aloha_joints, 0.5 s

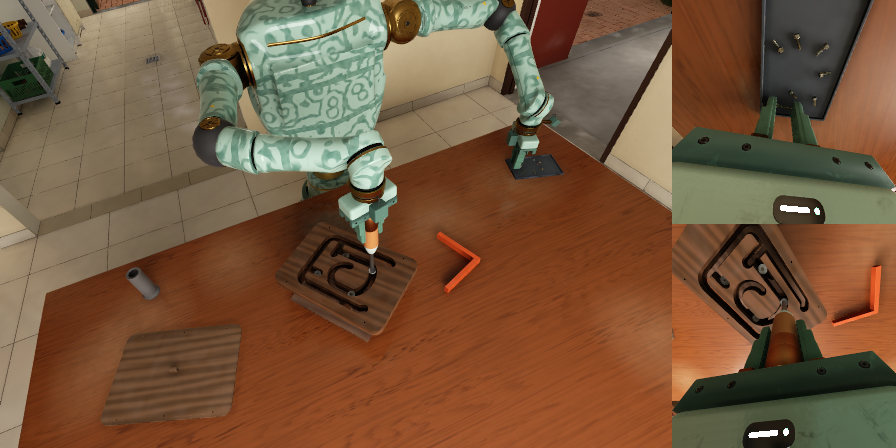R joints 99 18 -92 77 126 -108 83, 545 -75 226, 0 -1 -100, -20 98 -1, 34. L joints 18 85 -45 96 98 -65 -86, 335 532 19, 0 -1 -100, 91 -42 1, 22. Torso joints 317. Base. Camera 1014 -264 840, -64 16 -75, 37 92 -11
[0.308, 1.480, -0.782, 1.669, 1.712, -1.138, -1.500, 0.20, 1.720, 0.306, -1.599, 1.347, 2.195, -1.889, 1.442, 0.31, 0.317, 0.000, 0.000, 0.000]

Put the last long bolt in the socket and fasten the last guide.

[0.342, 1.461, -0.753, 1.564, 1.786, -1.200, -1.595, 0.18, 1.711, 0.309, -1.597, 1.350, 2.181, -1.877, 1.436, 0.22, 0.317, 0.000, 0.000, 0.000]
